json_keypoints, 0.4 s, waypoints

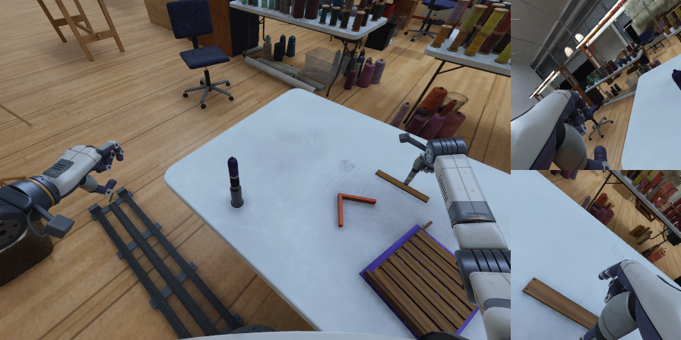R 601 -603 83, 0 0 -100, 67 -74 0, 72, tips 15 -12 123, 15 105 124, 7 44 74, -10 40 66, -21 39 59. L 469 300 301, 54 -20 -82, -77 28 -57, 27, tips 16 -18 106, 16 -76 107, 6 -43 75, -10 -40 66, -21 -39 59. Base. Head -3 49. Camera 127 -4 684, 65 -3 -76, -5 -100 0
{"right": {"points": [600.5, -602.8, 202.8, 569.7, -568.5, 82.8, 631.3, -636.8, 82.8], "thumb": [14.8, -12.5, 122.9], "index": [14.9, 105.3, 123.7], "middle": [6.6, 43.7, 73.9], "ring": [-9.6, 40.2, 65.7], "little": [-21.1, 39.0, 59.2]}, "left": {"points": [404.2, 323.9, 399.2, 450.7, 306.2, 287.6, 486.5, 293.0, 314.3], "thumb": [16.2, -17.8, 106.3], "index": [16.2, -75.7, 107.5], "middle": [6.3, -43.1, 74.5], "ring": [-9.8, -39.9, 65.8], "little": [-21.4, -39.1, 59.4]}, "base": [0.0, 0.0, 0.000], "head": [-0.047, 0.862]}

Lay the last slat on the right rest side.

{"right": {"points": [604.0, -598.7, 197.5, 580.9, -573.6, 77.5, 627.0, -623.8, 77.5], "thumb": [14.9, 3.4, 124.0], "index": [14.8, 85.4, 118.1], "middle": [6.6, 43.7, 74.1], "ring": [-9.7, 40.8, 65.0], "little": [-21.0, 39.0, 59.0]}, "left": {"thumb": [16.1, -17.8, 106.3], "index": [15.9, -75.8, 107.5], "middle": [6.3, -43.2, 73.8], "little": [-21.1, -39.5, 59.3]}, "base": [-0.1, 0.0, 0.000]}
